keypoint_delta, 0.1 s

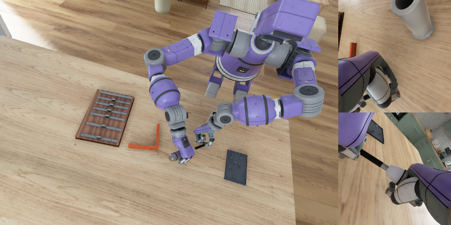R 160 874 377, -18 95 -24, 67 -5 -74, 0, tips 35 62 103, 20 36 70, 5 35 69, -9 32 64. L 277 879 459, 15 83 -53, 67 -48 -56, 0, tips 18 -39 106, 19 -51 108, 7 -45 62, -10 -43 55. Base. Camera 902, 11 81 58, 99 -13 0

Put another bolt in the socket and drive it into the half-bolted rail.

R500498500501501501501501501t499502499i502510487m500508489r500509487 L500499500499502501499501501t501489494i501508495m500500501r500500500 B500500500
